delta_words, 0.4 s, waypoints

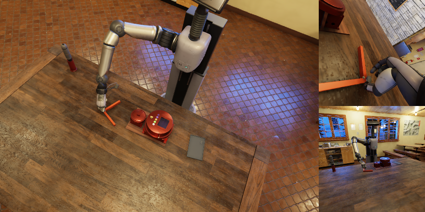R -234 1126 641, 0 100 -4, -7 -4 -100, 5, tips 15 27 91, 15 51 91, 5 37 62, -8 34 55. Base. Camera 1168, 9 85 52, 100 -10 0

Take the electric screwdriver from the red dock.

R right 0 open 40t500473514i500529514m499523536r499511533 B500500500
